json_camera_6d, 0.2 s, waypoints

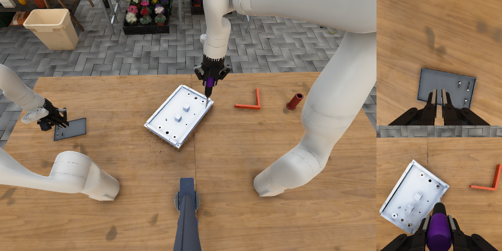R 87 -177 738, -1 47 88, 100 -2 2, 31. L -572 -9 840, 13 49 86, -91 41 -9, 8. Camera 808, 0 -49 -87
{"right": {"position": [0.087, -0.177, 0.738], "rotation": [-0.026, -0.884, 0.468, 1.000, -0.018, 0.020], "gripper": 0.031}, "left": {"position": [-0.572, -0.009, 0.840], "rotation": [0.400, 0.771, -0.496, -0.907, 0.411, -0.093], "gripper": 0.008}}

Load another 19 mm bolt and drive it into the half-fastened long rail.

{"right": {"position": [0.087, -0.178, 0.737], "rotation": [-0.027, -0.878, 0.478, 1.000, -0.017, 0.023], "gripper": 0.000}, "left": {"position": [-0.614, 0.017, 0.865], "rotation": [0.300, 0.833, -0.465, -0.954, 0.262, -0.147], "gripper": 0.009}}
